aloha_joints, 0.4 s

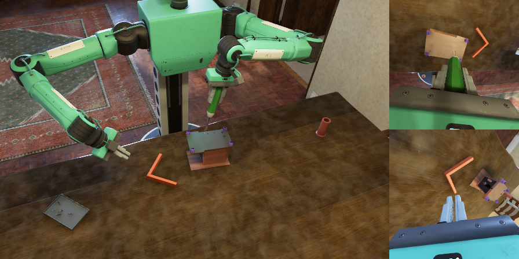R joints 63 82 -72 109 -63 65 -18, 493 -375 176, 6 59 -81, -60 67 44, 6. L joints 96 23 -76 107 101 -92 -98, 489 -14 348, -1 -19 -98, -9 -98 19, 29. Torso joints 622. Camera 1303 -425 1096, -65 27 -71, 36 93 2
[1.670, 0.393, -1.330, 1.872, 1.761, -1.610, -1.716, 0.26, 1.105, 1.429, -1.258, 1.900, -1.103, 1.142, -0.319, 0.05, 0.622]

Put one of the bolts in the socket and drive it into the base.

[1.689, 0.442, -1.397, 1.914, 1.748, -1.714, -1.736, 0.01, 1.106, 1.441, -1.291, 1.768, -1.242, 1.240, 0.185, 0.07, 0.624]
